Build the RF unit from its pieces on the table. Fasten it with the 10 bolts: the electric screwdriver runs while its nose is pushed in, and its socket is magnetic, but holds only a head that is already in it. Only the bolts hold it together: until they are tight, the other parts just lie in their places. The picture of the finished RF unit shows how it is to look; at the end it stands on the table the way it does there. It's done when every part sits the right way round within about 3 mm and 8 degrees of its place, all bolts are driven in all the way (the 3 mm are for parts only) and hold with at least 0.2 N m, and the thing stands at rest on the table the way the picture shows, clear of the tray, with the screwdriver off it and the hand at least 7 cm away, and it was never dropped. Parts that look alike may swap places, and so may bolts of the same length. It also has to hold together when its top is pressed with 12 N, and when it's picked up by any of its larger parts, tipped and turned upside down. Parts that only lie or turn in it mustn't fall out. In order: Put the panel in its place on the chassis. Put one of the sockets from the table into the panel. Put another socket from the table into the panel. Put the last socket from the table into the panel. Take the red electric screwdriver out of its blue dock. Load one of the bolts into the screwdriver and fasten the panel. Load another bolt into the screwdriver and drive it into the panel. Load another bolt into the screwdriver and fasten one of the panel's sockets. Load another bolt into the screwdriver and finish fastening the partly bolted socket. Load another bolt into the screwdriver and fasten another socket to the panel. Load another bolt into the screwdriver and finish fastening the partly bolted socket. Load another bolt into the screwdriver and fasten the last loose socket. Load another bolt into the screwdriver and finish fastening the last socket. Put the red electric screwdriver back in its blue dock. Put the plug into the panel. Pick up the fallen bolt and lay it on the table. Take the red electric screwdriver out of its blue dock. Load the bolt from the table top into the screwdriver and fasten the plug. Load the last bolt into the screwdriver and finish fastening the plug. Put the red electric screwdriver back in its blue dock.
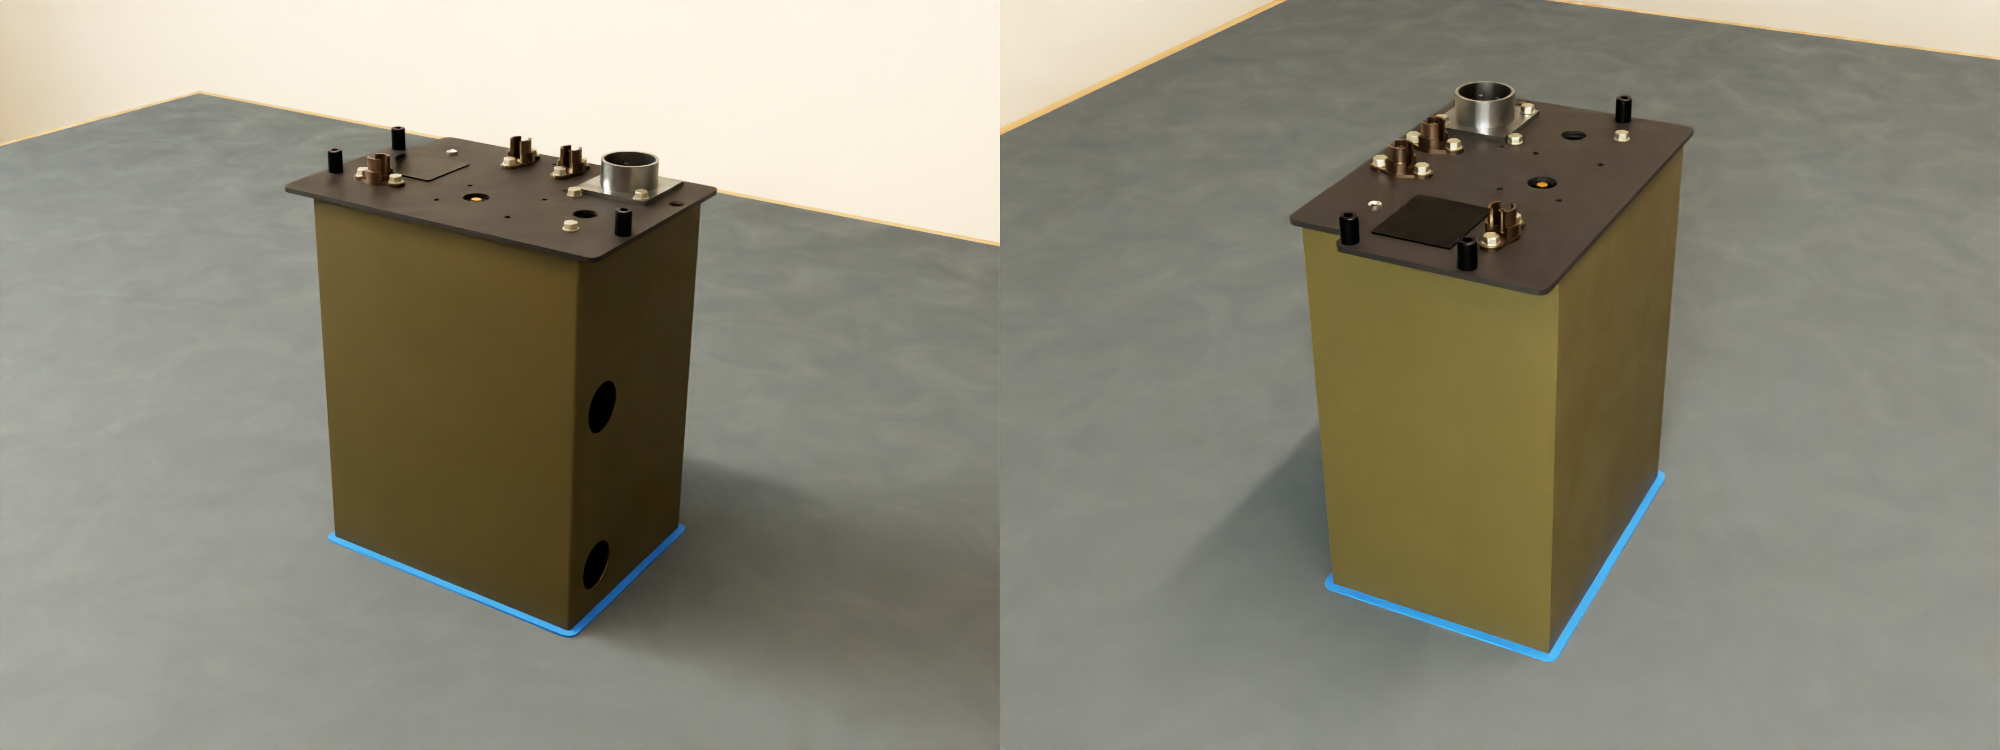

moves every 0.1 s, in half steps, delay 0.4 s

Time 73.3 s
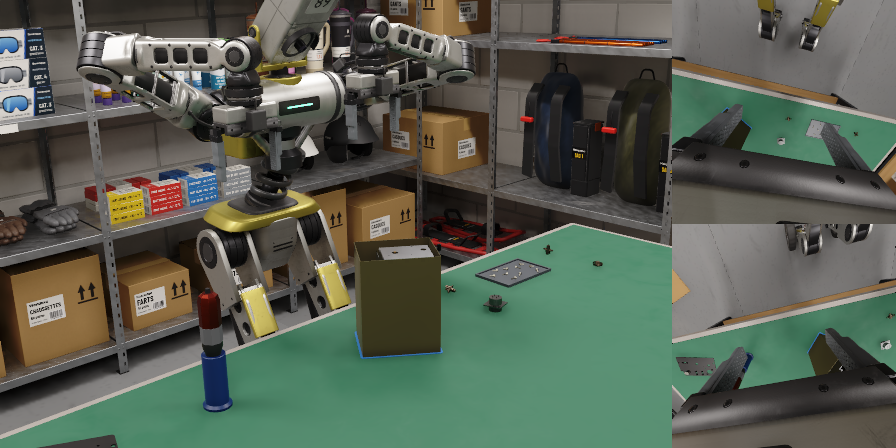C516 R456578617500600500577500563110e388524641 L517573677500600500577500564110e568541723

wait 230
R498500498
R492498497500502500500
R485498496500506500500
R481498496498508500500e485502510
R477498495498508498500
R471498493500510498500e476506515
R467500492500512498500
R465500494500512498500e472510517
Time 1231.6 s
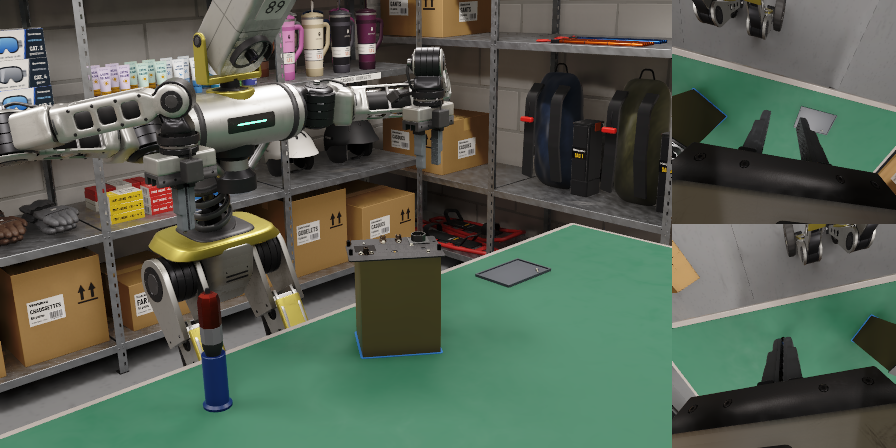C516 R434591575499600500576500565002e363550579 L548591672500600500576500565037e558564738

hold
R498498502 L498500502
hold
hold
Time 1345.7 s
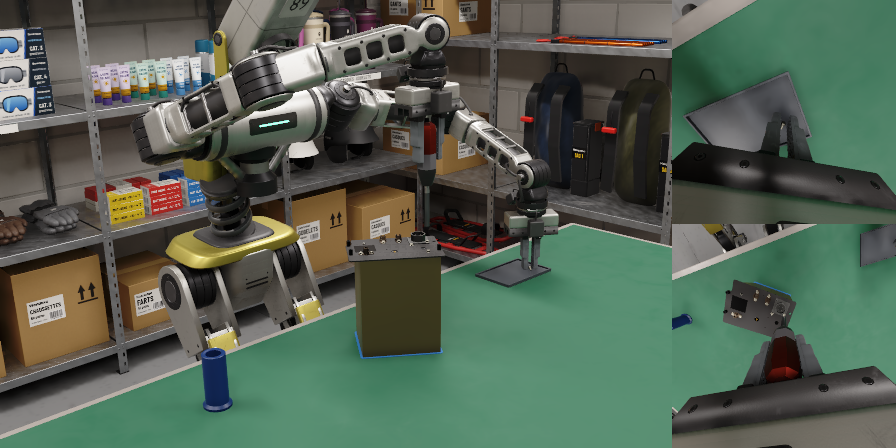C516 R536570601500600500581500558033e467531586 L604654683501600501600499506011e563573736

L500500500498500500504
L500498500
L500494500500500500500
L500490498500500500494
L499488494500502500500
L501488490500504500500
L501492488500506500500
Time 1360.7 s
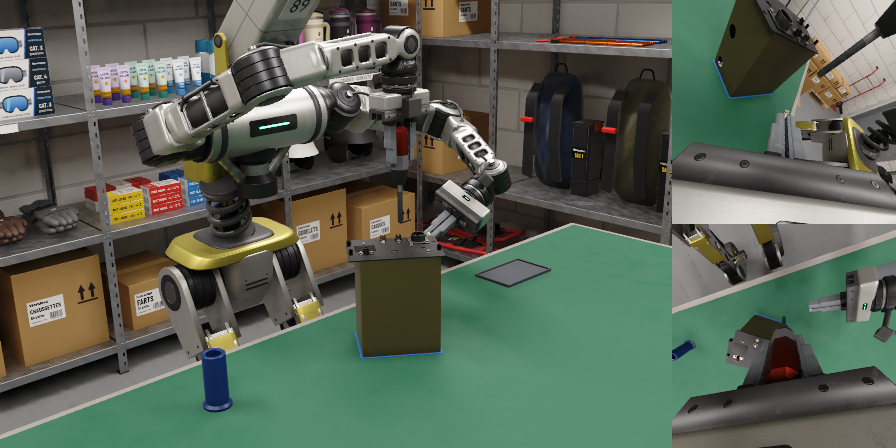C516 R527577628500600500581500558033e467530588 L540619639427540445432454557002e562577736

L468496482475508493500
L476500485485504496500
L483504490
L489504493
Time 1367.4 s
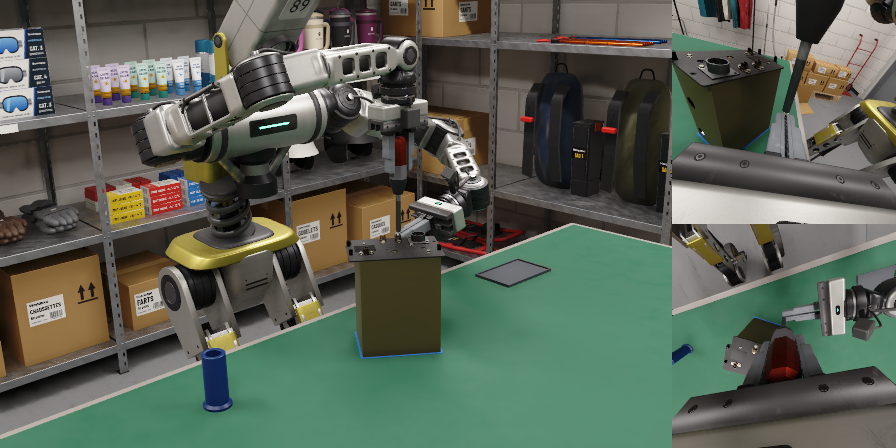C516 R526582629499600500581501558033e468532587 L525617630421524443441500581002e561587731

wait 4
R500500500
R498496502
R498496500
hold
hold
R500500502
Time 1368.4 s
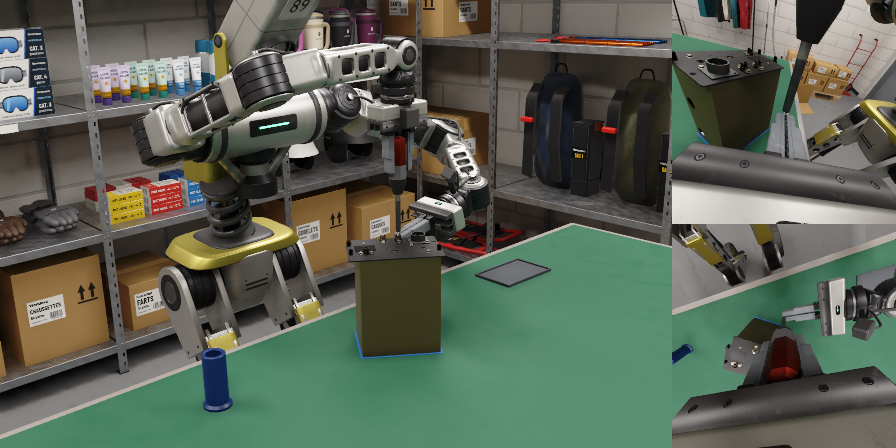C516 R526582629500600500581500558033e467532587 L525616630421524443441500581002e561587731

hold
R498498502
hold
R498498500
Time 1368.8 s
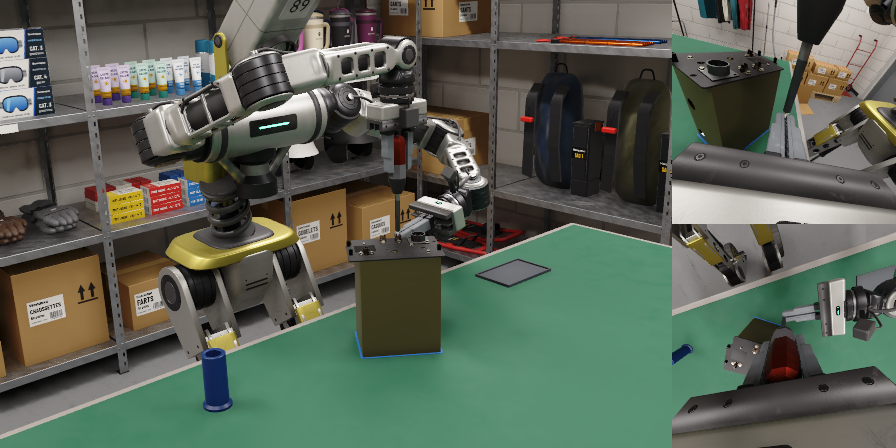C516 R525581629500600500581500559033e467532587 L525616630421524443441500581002e561587731

R498500498
hold
R500500498
R502500500
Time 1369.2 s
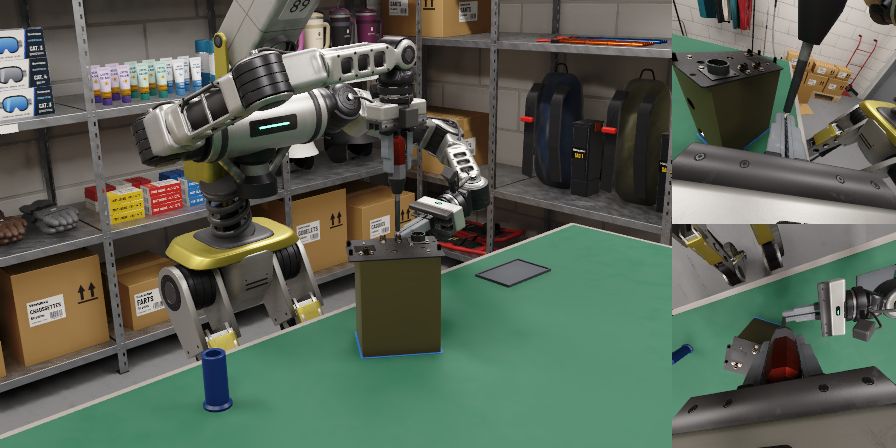C516 R525581630500600500581500559033e467531587 L525616630421524443441500581002e561587731

hold
R502500500
R500500502
R498500504
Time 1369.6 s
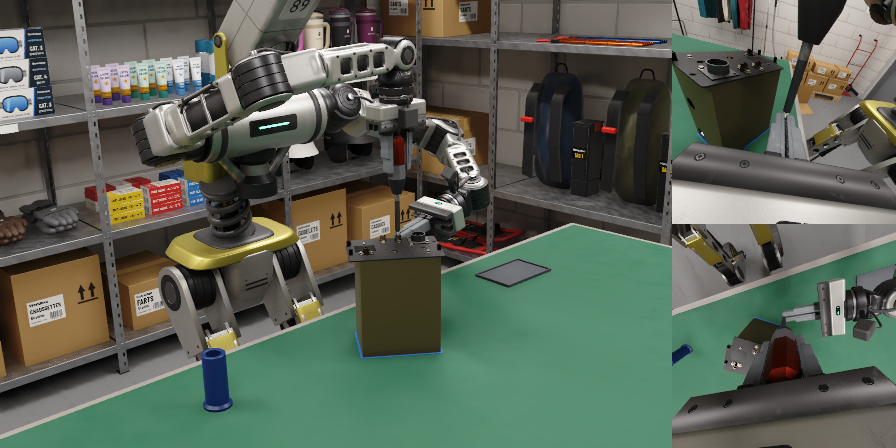C516 R525582629500600500581500558033e467532586 L525616630421524443441500581002e561587731

R496500502
R496500500500500500500
R498500498
R500502500
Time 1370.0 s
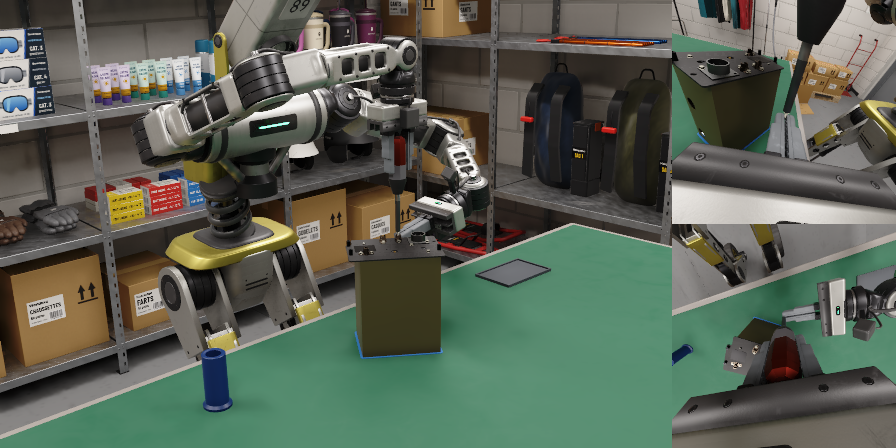C516 R526582629500600500581500558033e468532587 L525616630421524443441500581002e561587731

R502502500
L500498500
hold
hold
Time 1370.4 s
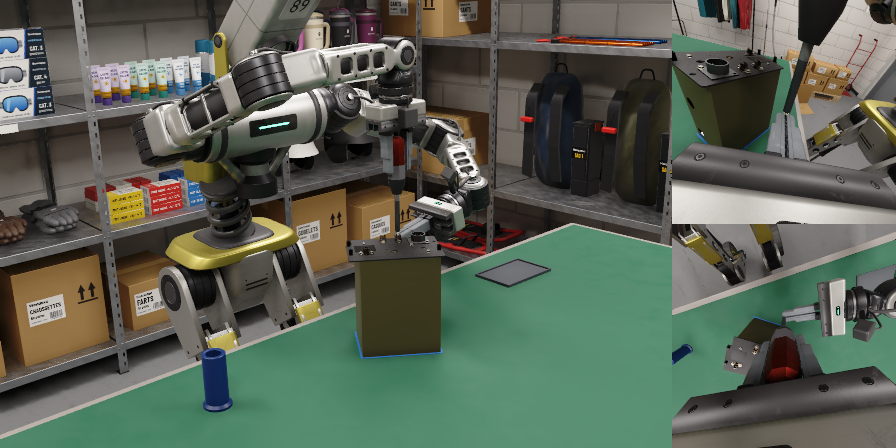C516 R525582630500600499581500558033e467531587 L525616630421524443441500581002e561587731

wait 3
R500500500500498500500
R500500498500480500500
R500502498500456500500e502504496
R500502498500442500500
R500502500500438500500
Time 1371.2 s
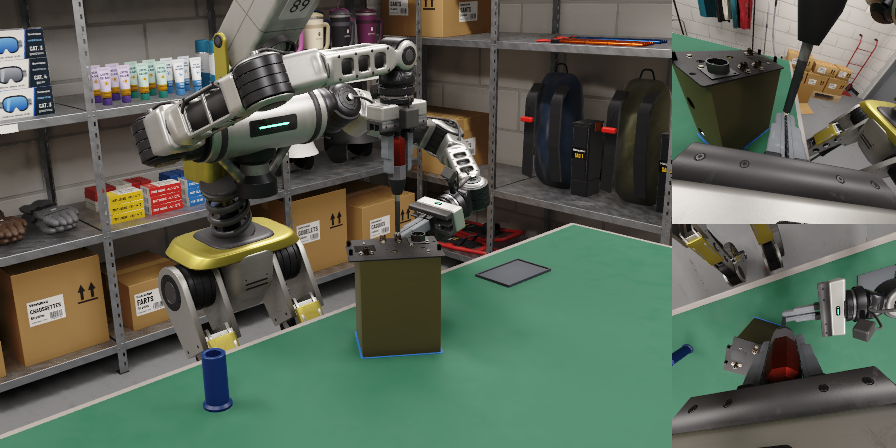C516 R525582630500600500581500559033e468532587 L525616630421524443441500581002e561587731

R500502502498438500500
R500500502498438500500
R500500500500438500500
R500500500500440500500
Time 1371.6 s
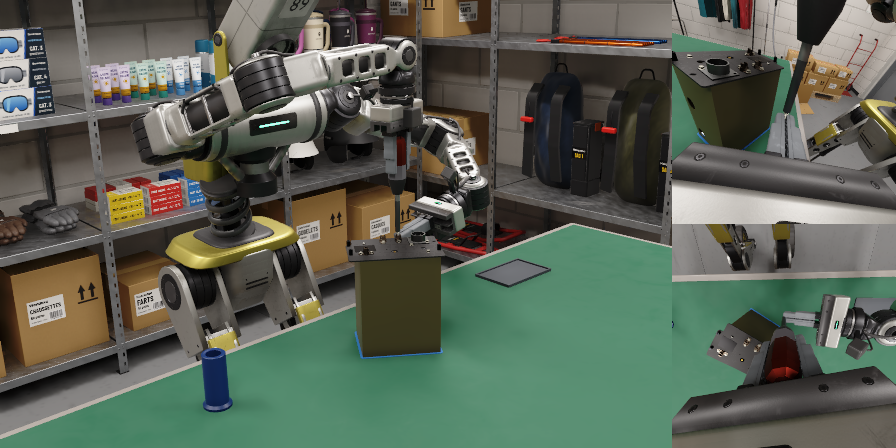C516 R525582630500600500558500582033e468533586 L525616630421524443441500581001e561587731

R500500500500440500500
R500500500500440500500
R500500500500458500500
hold
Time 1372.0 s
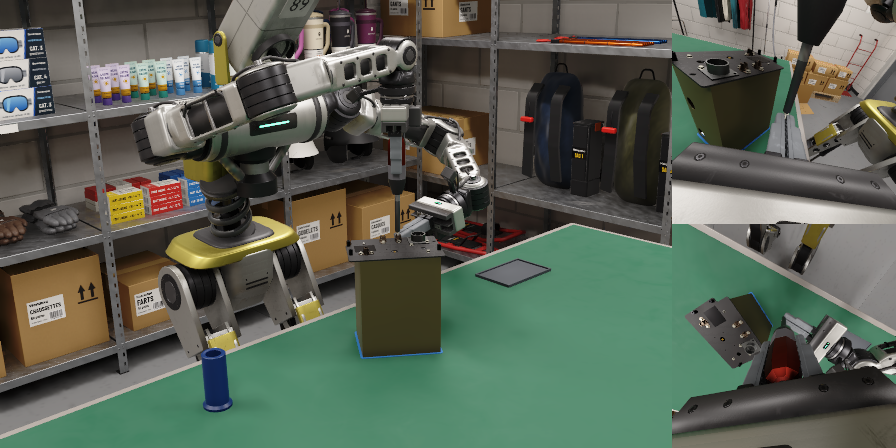C516 R525582630500600500515500599033e469535586 L525616630421524443441500581001e561587731

hold
hold
hold
hold
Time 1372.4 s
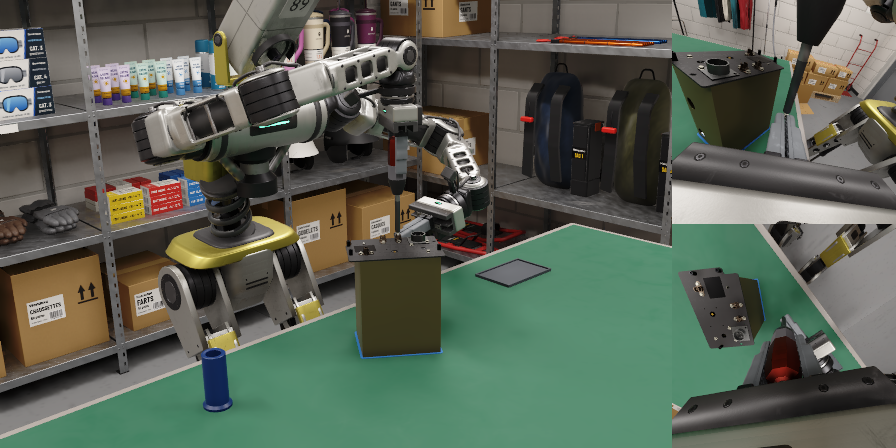C516 R525582630500600500480500598033e470538585 L525616630421524443441500581002e561587731

hold
R500500500498504500500
R500500500498526500500
R500502500500548500500e494486501
R500502500500560500500
R500500500500562500500
R500500500500562500500
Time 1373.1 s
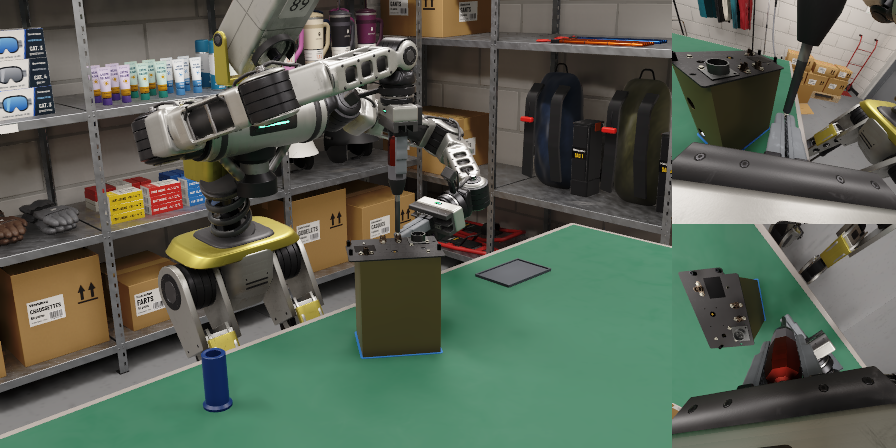C516 R525582630500600500483500599033e470538586 L525616630421524443441500581002e561587731

R498500500500560500500
R498500498500560500500
R498500498500562500500
R498502498500562500500
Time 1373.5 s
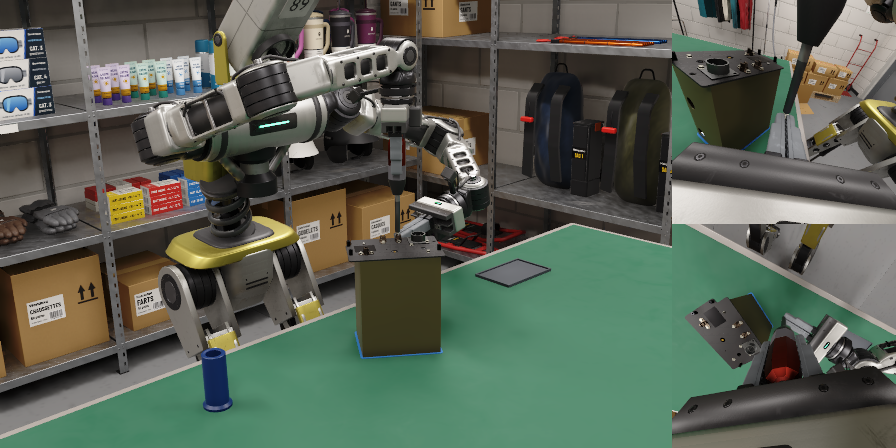C516 R526582630499600500527500596033e469535586 L525616630421524443441500581002e561587731

R498502500498556500500
R498502500498536500500
hold
hold
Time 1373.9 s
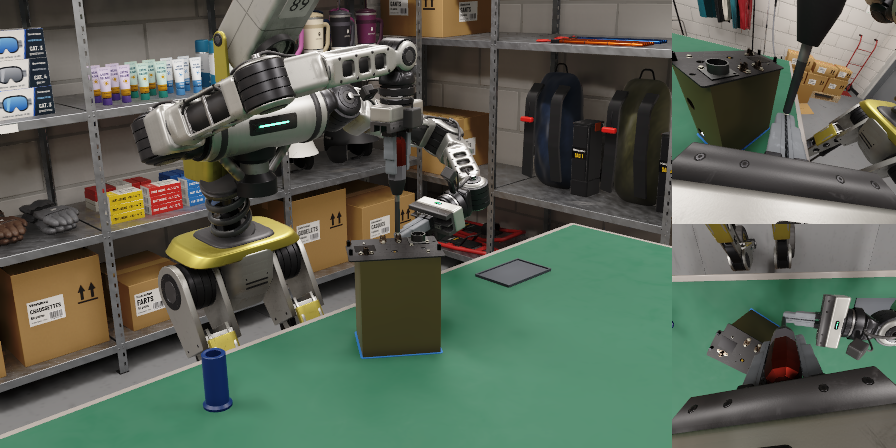C516 R525582630500600500567500574033e468533586 L525616630421524443441500581001e561587731

hold
hold
hold
hold
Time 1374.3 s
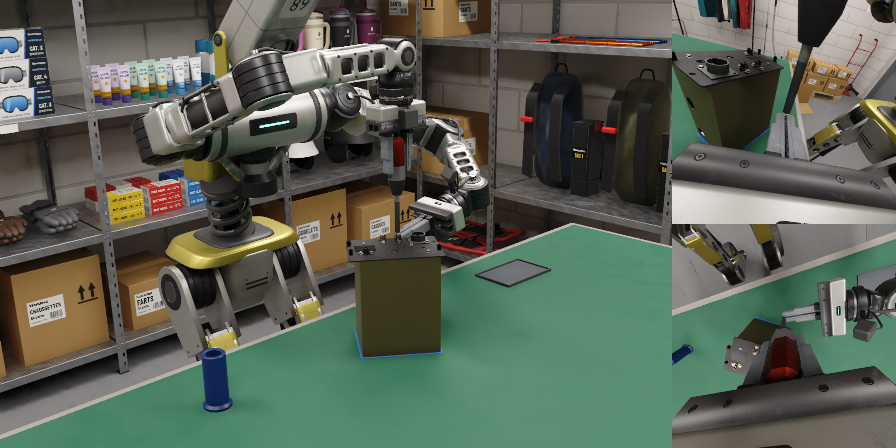C516 R525582630500600499581500558033e467531586 L525616630421524443441500581002e561587731

R500500500500496502500 L500498500498500502500
R500500500500474500500 L500498500493500509500
R500500500500452500500 L500498500490500515500
R502500500500440500500 L498500500488500517500
R502500502500438502500 L498500500488500517500
R500502502500440500500e504506502 L498500500488500517500
R500502502500440500500 L498498498488500515500
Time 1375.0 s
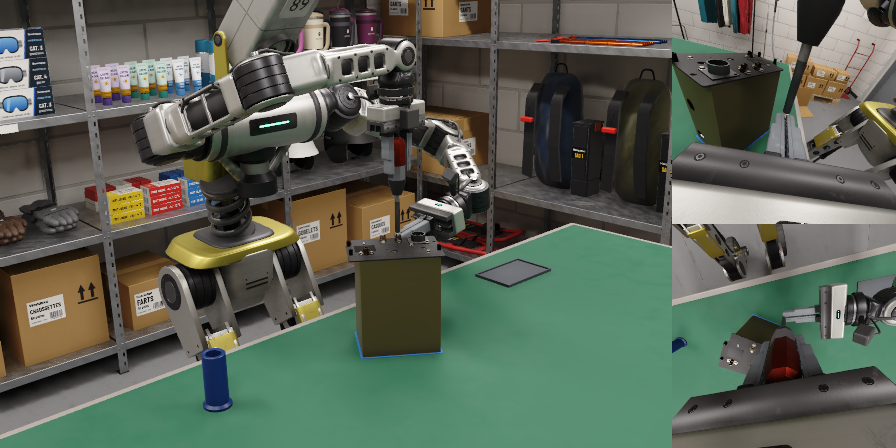C516 R525582630500600500573500568033e468532586 L525616630421519442441500581002e560588731

R500500500500438500500 L498498498491500509500
R500500500500438500500
R500502500500438500500
R500500500500442500500
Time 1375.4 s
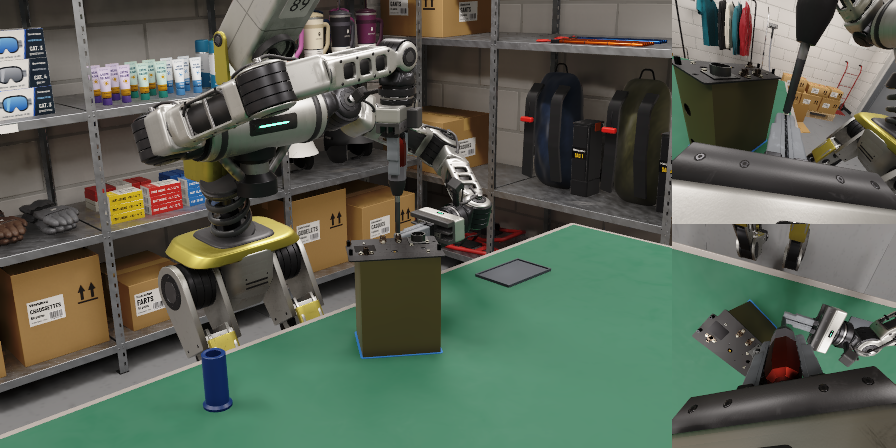C516 R525582630500600500536500593033e468534586 L525617630419503441441500581002e558593730

R500500500500464500500
hold
hold
hold
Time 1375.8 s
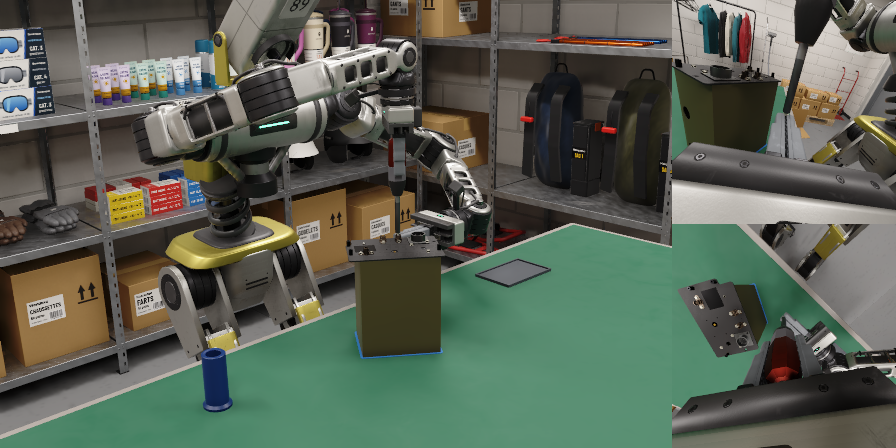C516 R525582630500600500495500600033e469537586 L524617629419500441441500581001e557595730

hold
hold
hold
R500498500498506500500
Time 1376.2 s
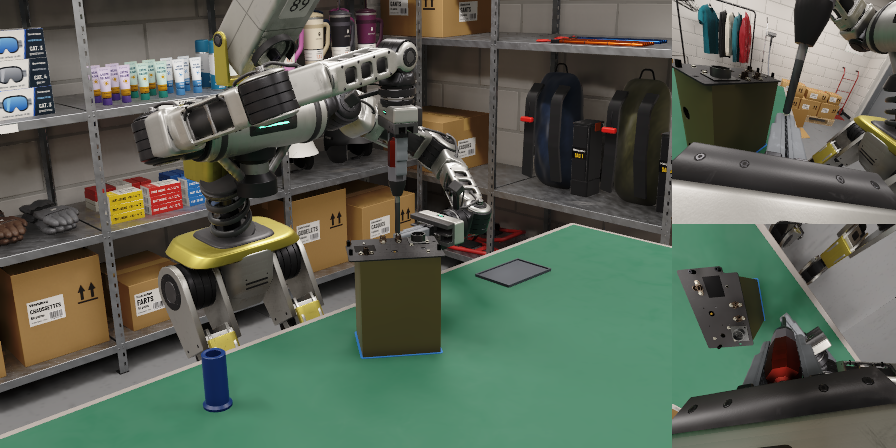C516 R525582630500600500480500598033e470538585 L524616629419500441441500581001e557595730

R500498500498528500500
R500500500500550500500
R500500500500560500500
R500498500500562500500
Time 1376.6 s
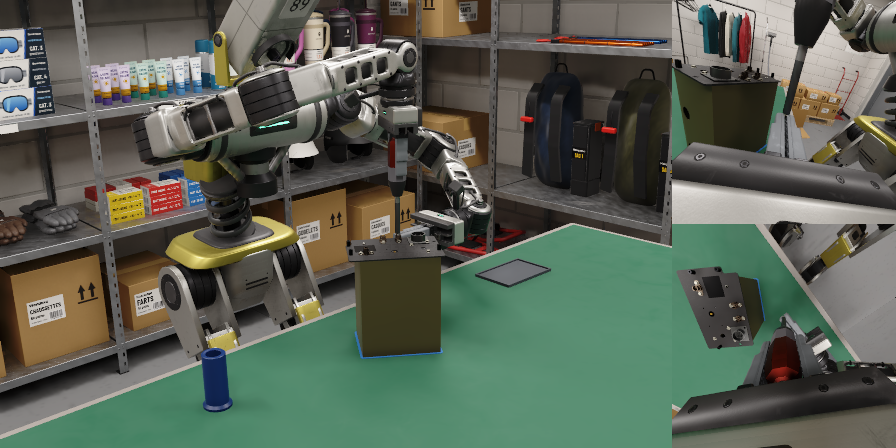C516 R525583630500600500480500598033e470538585 L524616629419500441441500581002e557595730

R500498502500562498500
R500498502500560498500e494482503
R498498500500560500500
R498498498500562500500
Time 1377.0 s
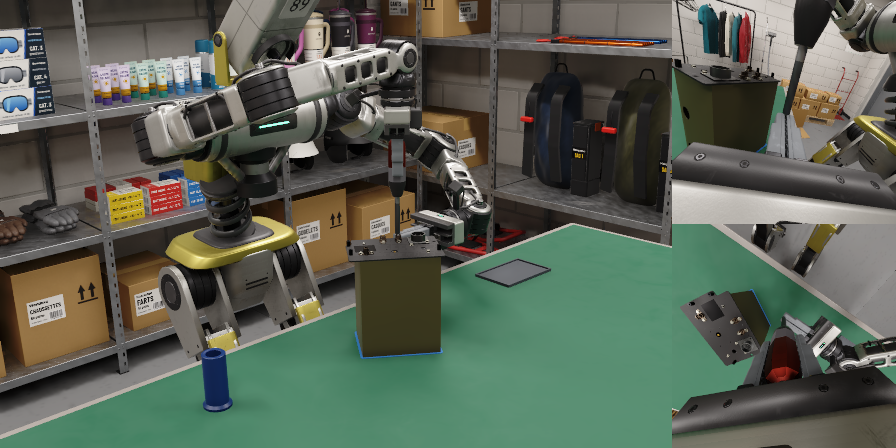C516 R525583630499600500517500599033e469537586 L524616629419500441441500581001e557595730

R498498498500562500500 L500500500
R498498498500556500500
R498498500500532500500
R498498500500510500500
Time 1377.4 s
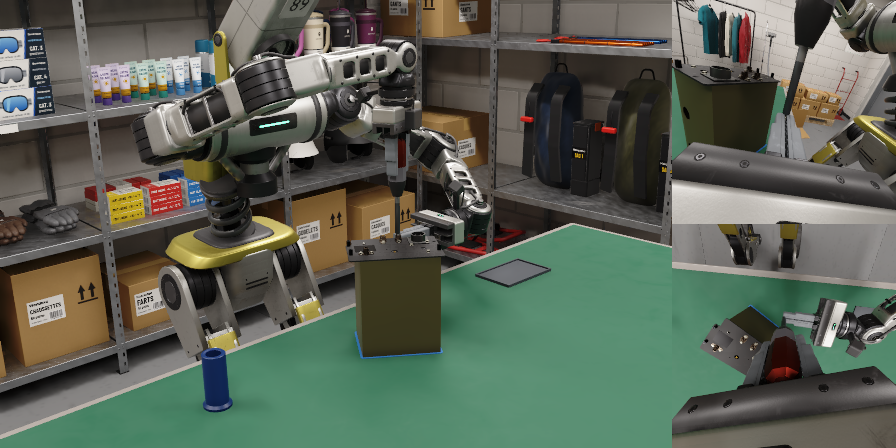C516 R525583630500600499559501581033e468534586 L524616629419500441441500581002e557595730

hold
hold
hold
hold
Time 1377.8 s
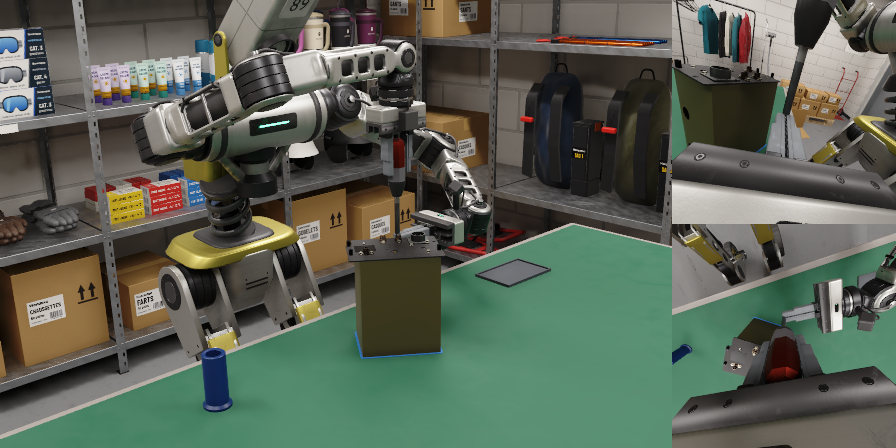C516 R525583630500600499581500559033e467532586 L524616629419500441441500581001e557595730

R500498500
hold
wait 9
L500502500500500500514
L500502500500500500512
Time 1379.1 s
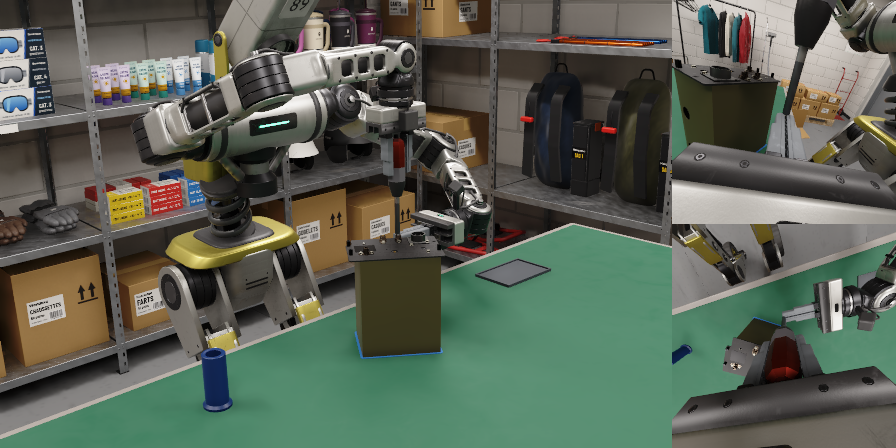C516 R525583630500600500581500559033e467532586 L524616629419500441441500581001e557595730

hold
hold
hold
hold
hold
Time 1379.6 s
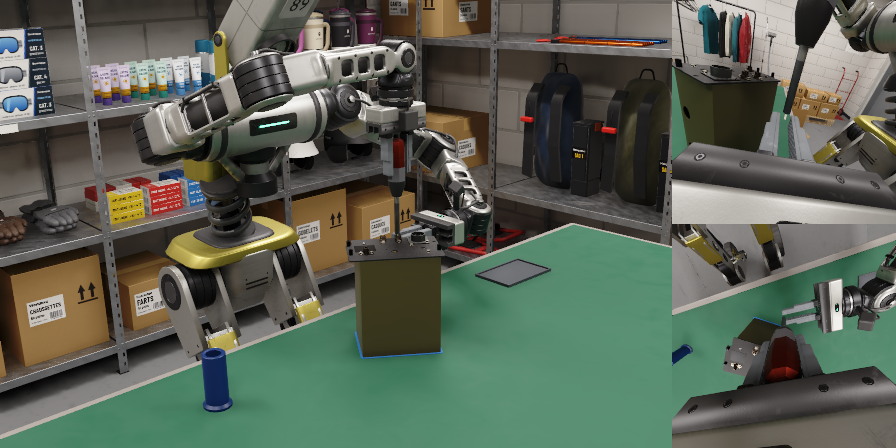C516 R525583630500600500581500559033e467532586 L524617629419500441441500581013e557595730

hold
R500496500
R500492500 L506500503
R500486500 L513498509
R500480496 L520498514499502494500
R501476488 L522496518498502484500
R503474471 L527492523497502472500
R503472457 L527486529495504460500
R506472443 L528480531494510446500
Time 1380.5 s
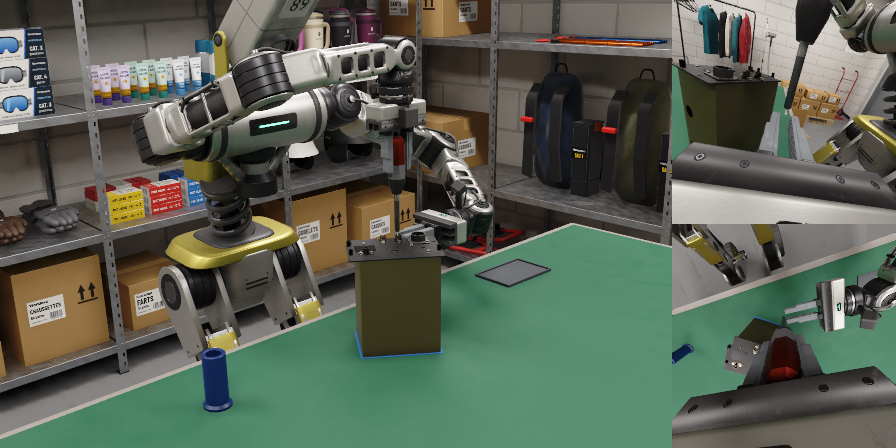C516 R525582630500600499581500559033e467531587 L526616630419500441441500581013e557595730

R509472435 L528476531493514436500
R511478434 L530472533492518430500
R508482443 L530470535494522428500
R505488457 L532468533496528430500
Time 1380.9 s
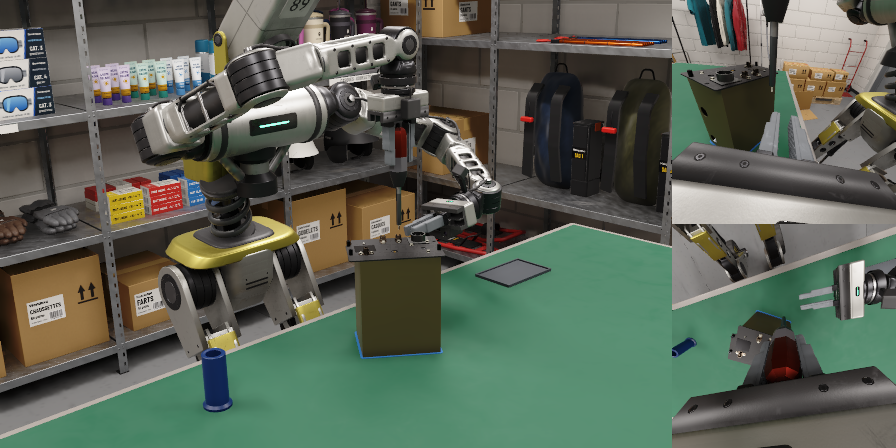C516 R526576623500600500581500559033e465530585 L532614636419518444446517582013e559587734

R505492471 L532468533498532432500
R504496485 L536468534500536434500
L538468536505540435500
L539468538509544439500
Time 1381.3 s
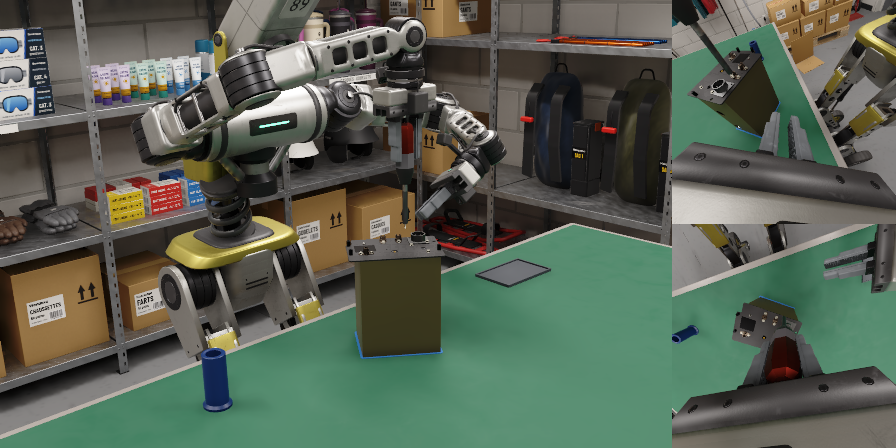C516 R527571609500600500581500559033e463530582 L539608643431555453475543587013e561574739

L539468538512548442500
L536468534516548446500
L534468530518546450500e522500449
L527472525518542460500e518486460
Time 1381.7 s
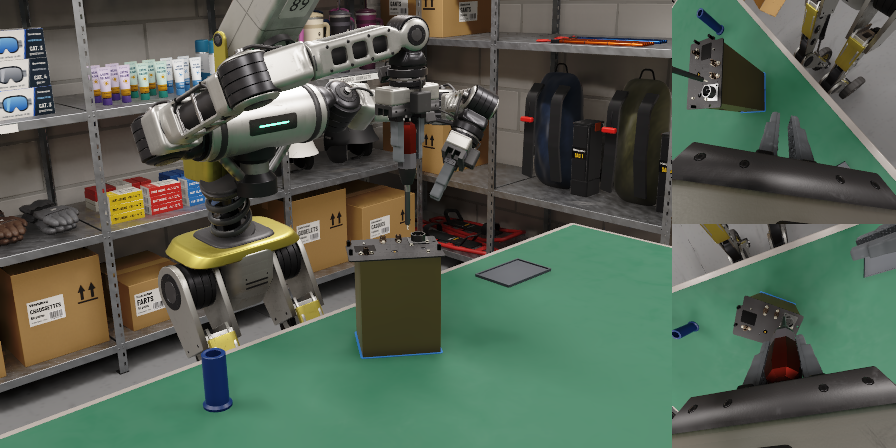C516 R528571607500600500581500559033e462530581 L547601651456584470522543588013e562570738

L523478522516534468500e513478474
Re498494502 L516484516514524478500
L512488513509516487500
L505492507503508494500
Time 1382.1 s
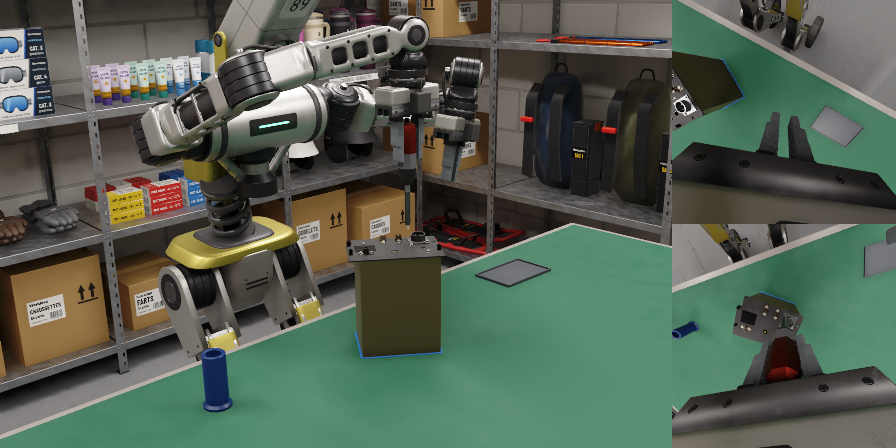C516 R528571607500600500581501559033e462530581 L555594658486599491563516576013e566570729

L500498502
hold
hold
hold
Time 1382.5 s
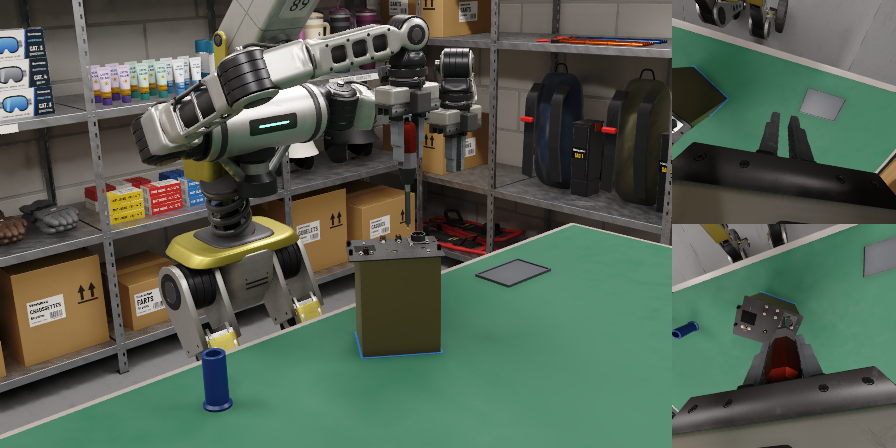C516 R528571607500600499581500559033e462529582 L558590661500600500575500566013e568566726

hold
hold
hold
hold
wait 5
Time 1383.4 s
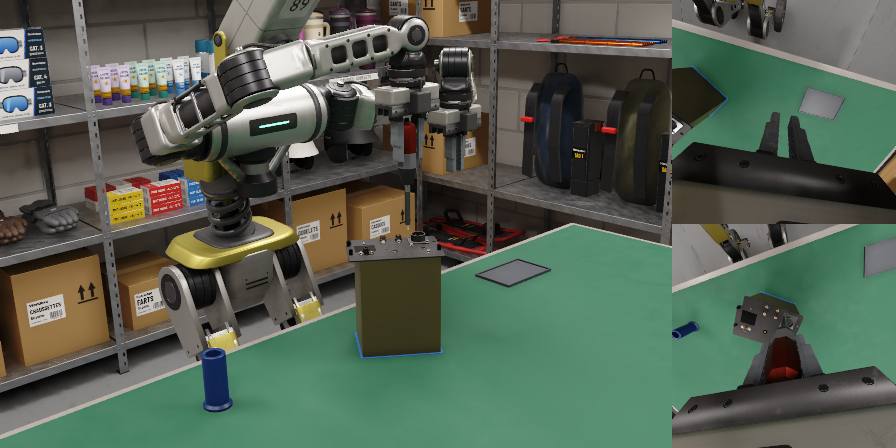C516 R528571607500600500581500559033e462530582 L558590661500600500576500566013e568566725

hold
hold
hold
hold
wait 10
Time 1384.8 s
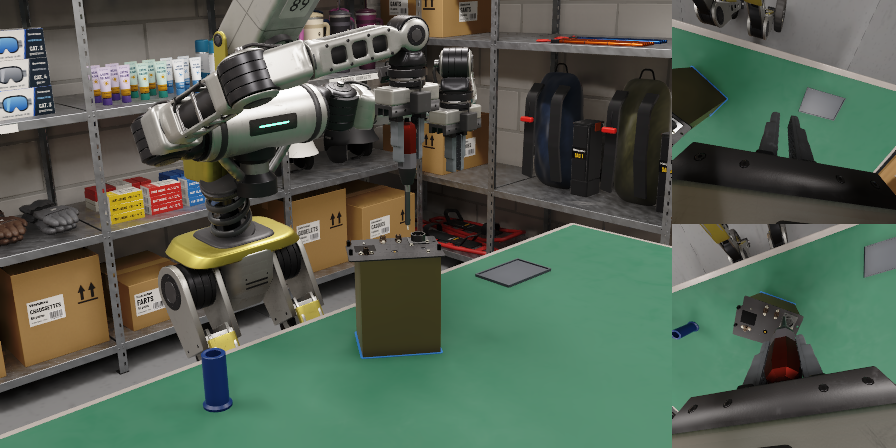C516 R528571607500600500581500559033e462530582 L558590661500600500576500565013e568566725

hold
hold
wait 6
R500504502
R502512504
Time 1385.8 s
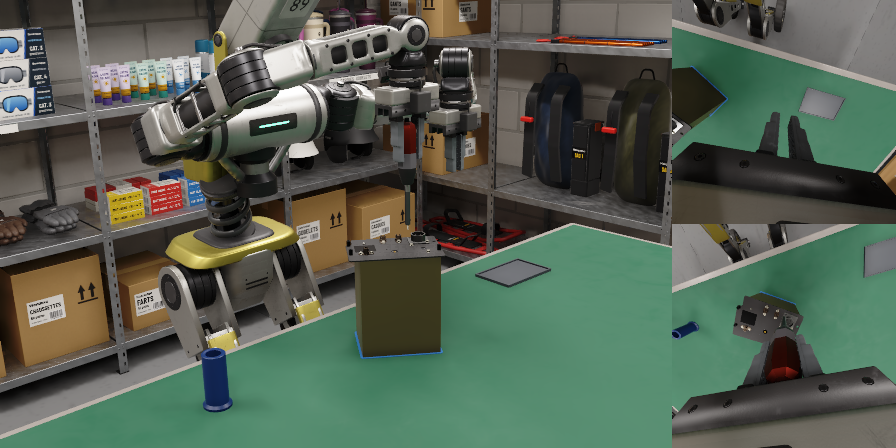C516 R528571607500600500581500559033e462530582 L558590661500600500576500565013e568566725

R504516504
R502518502
R500514502
R500510502
R500504502
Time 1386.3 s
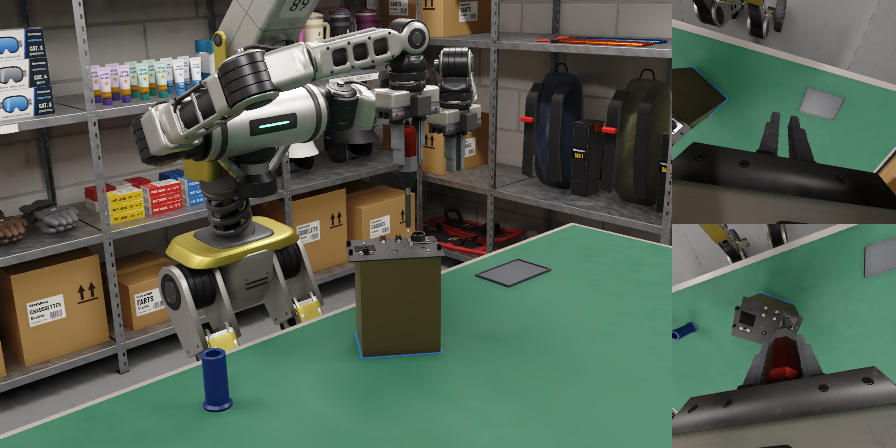C516 R529573607500600500581500559033e462530581 L558590661500600500576500565013e568566725

R500502500
hold
hold
hold
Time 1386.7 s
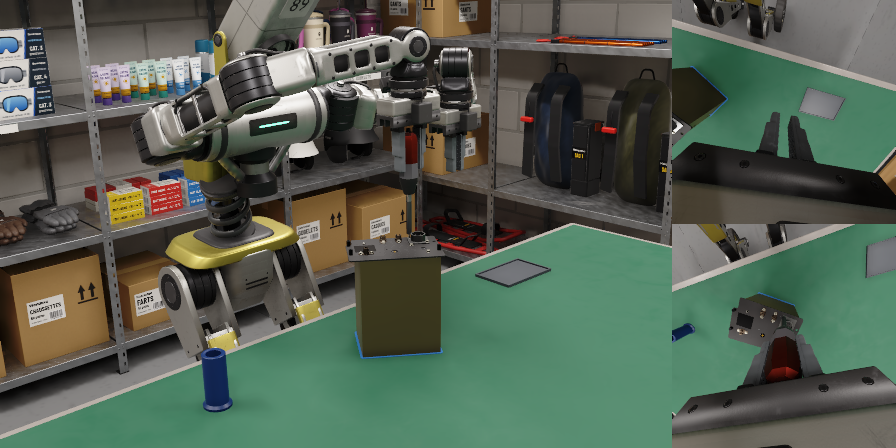C516 R529576608500600500581500559033e463532581 L558590661500600500576500565013e568566725

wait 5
R500500500
R500504500
R500504498
R502502498
hold
R502502502
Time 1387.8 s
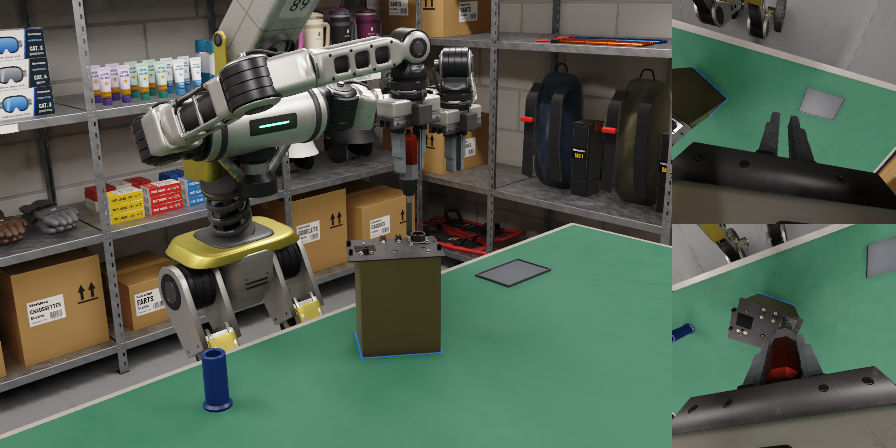C516 R529576608500600500581500559033e463532581 L558590661500600500576500565013e568566725

hold
R498502502
hold
R496502500
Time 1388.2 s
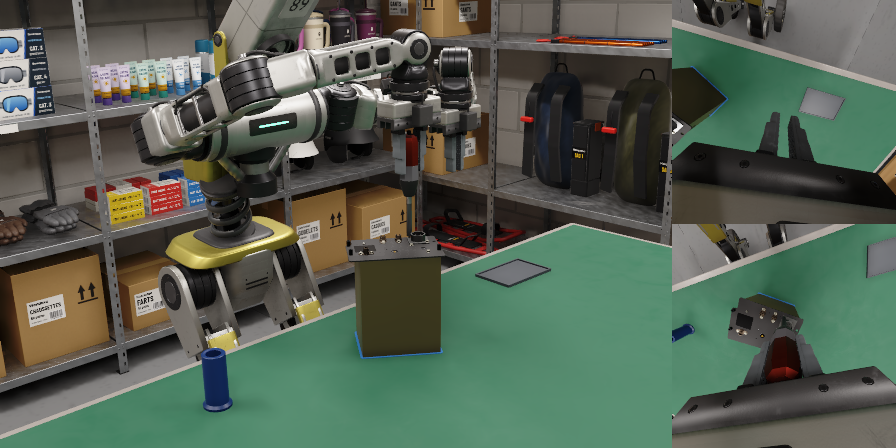C516 R529577607499600500581500559033e463532581 L558590661500600500576500565013e568566725

hold
R498502498
R500502496
hold
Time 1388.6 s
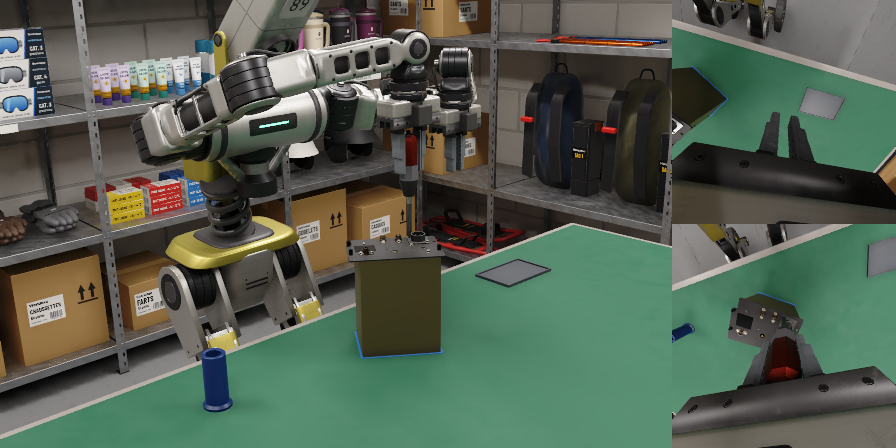C516 R529577608500600499581501559033e463532581 L558590661500600500576500565013e568566725

R502502496
R504500498
hold
R500500500
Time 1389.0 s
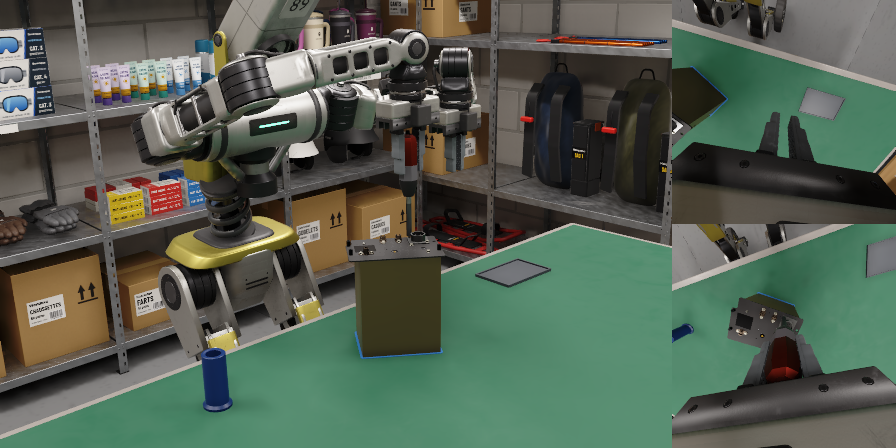C516 R529577607500600500581500559033e462532580 L558590661500600500576500566013e568566725

hold
R500502500
R500502500
hold
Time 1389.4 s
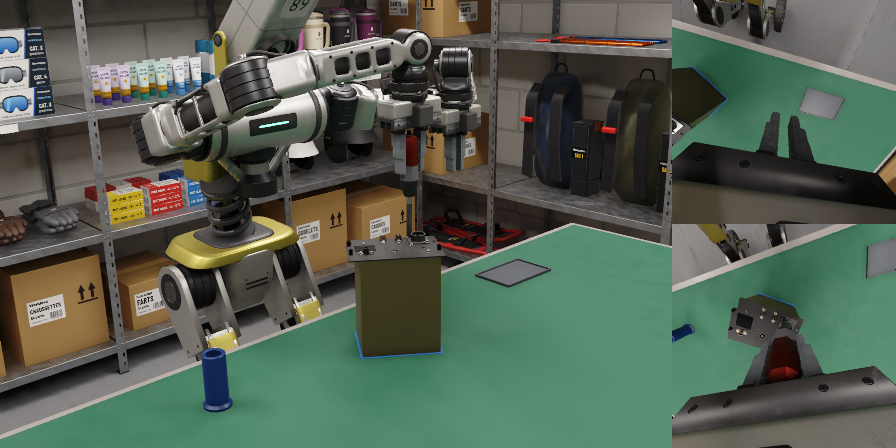C516 R529577607499600500581500559033e463533581 L558590661500600500576500566013e568566725

hold
hold
hold
hold
